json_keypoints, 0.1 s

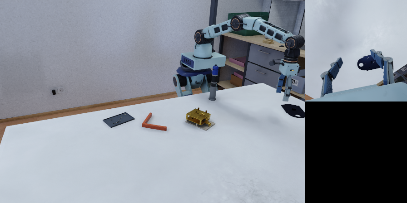R 705 91 128, 0 0 -100, -87 49 0, 104. Base. Camera 1581 -989 663, -85 32 -43, 36 93 -1
{"arm": {"points": [705.3, 90.9, 247.5, 759.4, 59.9, 127.7, 651.3, 121.2, 127.4]}, "base": [0.0, 0.0, 0.000]}

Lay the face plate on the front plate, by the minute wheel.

{"arm": {"points": [705.4, 90.0, 247.6, 759.5, 59.0, 127.7, 651.4, 120.4, 127.5]}, "base": [0.0, 29.9, 0.000]}
